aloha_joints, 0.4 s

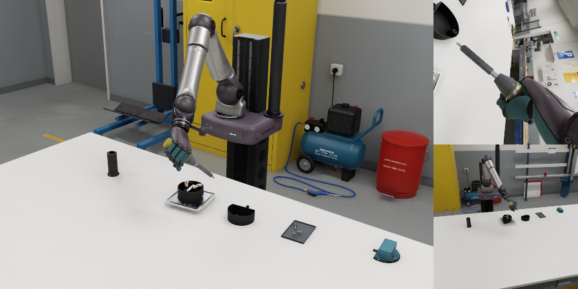R joints 2 32 20 102 -39 -9 -29, 645 177 189, 62 -19 -76, 38 92 8, 0, tips 35 62 104, 19 35 74, 5 34 74, -8 28 69, -20 27 69. Torso joints 630. Base. Camera 1723 1160 880, -74 -55 -38, -60 80 1
[0.028, 0.558, 0.348, 1.785, -0.677, -0.150, -0.502, 0.00, 0.035, 0.062, 0.104, 0.019, 0.035, 0.074, 0.005, 0.034, 0.074, -0.008, 0.028, 0.069, -0.020, 0.027, 0.069, 0.630, 0.000, 0.000, 0.000]

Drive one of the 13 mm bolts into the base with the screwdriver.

[0.222, 0.547, 0.453, 1.888, -0.898, -0.391, -0.685, 0.00, 0.034, 0.073, 0.097, 0.020, 0.042, 0.051, 0.005, 0.043, 0.050, -0.010, 0.042, 0.048, -0.022, 0.040, 0.044, 0.631, 0.000, 0.000, 0.000]
